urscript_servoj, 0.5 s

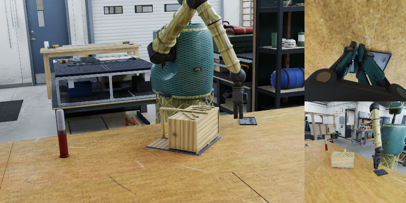R joints 132 -11 31 115 -41 -22 11, 569 99 49, 0 3 -100, -83 55 2, 6. Torso joints 606. Base. Camera 2424 -894 626, -94 25 -22, 26 96 -5
servoj([2.3013, -0.1937, 0.5418, 2.0053, -0.7124, -0.3916, 0.1977])
rq_move(241)
set_torso([0.606])
set_base([0.000, 0.000, 0.0000])

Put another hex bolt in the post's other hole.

servoj([2.3211, -0.0139, 0.5160, 2.0447, -0.6134, -0.3341, 0.2611])
rq_move(243)
